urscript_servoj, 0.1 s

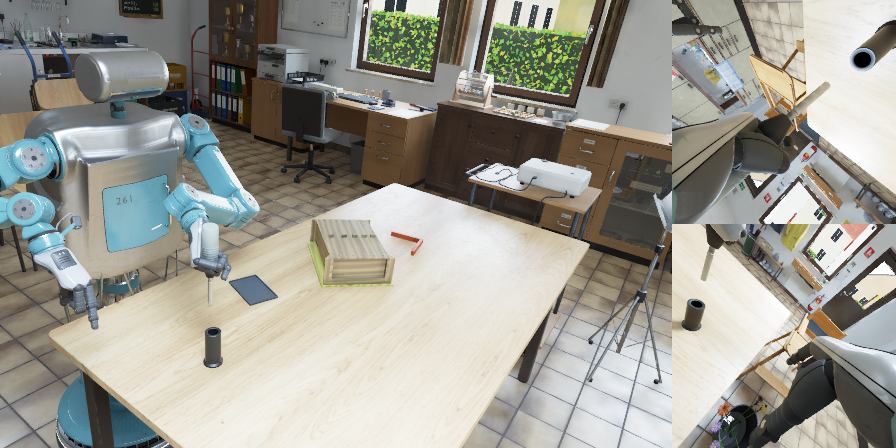R joints 32 81 -24 136 56 -72 52, 426 -331 217, 0 0 -100, 100 0 0, 72, tips 15 -12 123, 15 105 124, 7 44 74. L joints 63 -2 -63 96 -5 -80 -38, 592 -61 279, 88 38 -28, -31 91 27, 0, tips 36 -63 103, 20 -35 71, 6 -35 70. Torso joints 289. Base. Camera 1310 -740 841, -51 76 -40, 80 59 10
servoj([0.5633, 1.4117, -0.4150, 2.3669, 0.9805, -1.2650, 0.9072]) # right
rq_move(65) # right
set_thumb([0.015, -0.012, 0.123]) # right
set_index([0.015, 0.105, 0.124]) # right
set_middle([0.007, 0.044, 0.074]) # right
servoj([1.0991, -0.0323, -1.0919, 1.6725, -0.0861, -1.3879, -0.6644]) # left
rq_move(255) # left
set_thumb([0.036, -0.063, 0.103]) # left
set_index([0.020, -0.035, 0.071]) # left
set_middle([0.006, -0.035, 0.070]) # left
set_torso([0.289])
set_base([0.000, 0.000, 0.0000])

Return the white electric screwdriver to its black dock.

servoj([0.5622, 1.4130, -0.4148, 2.3680, 0.9794, -1.2637, 0.9087]) # right
set_middle([0.007, 0.043, 0.073]) # right
servoj([1.0954, -0.0312, -1.0901, 1.6741, -0.0833, -1.3878, -0.6634]) # left
set_thumb([0.034, -0.066, 0.102]) # left
set_index([0.021, -0.044, 0.056]) # left
set_middle([0.006, -0.042, 0.054]) # left
